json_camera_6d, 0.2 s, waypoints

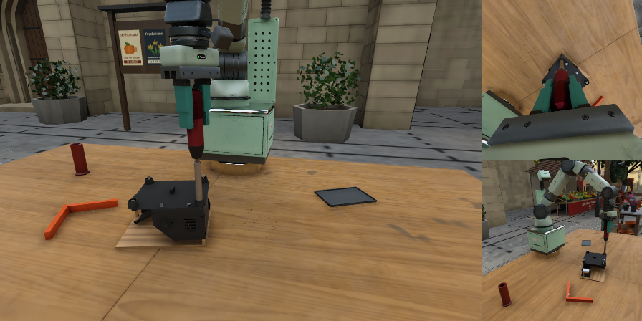R -85 -75 477, 0 95 33, -60 26 -75, 30. Camera 353, 0 -95 -32
{"arm": {"position": [-0.085, -0.075, 0.477], "rotation": [0.799, 0.196, -0.569, -0.602, 0.261, -0.755], "gripper": 0.030}}

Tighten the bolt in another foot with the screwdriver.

{"arm": {"position": [-0.086, -0.071, 0.479], "rotation": [0.799, 0.199, -0.568, -0.601, 0.257, -0.757], "gripper": 0.000}}
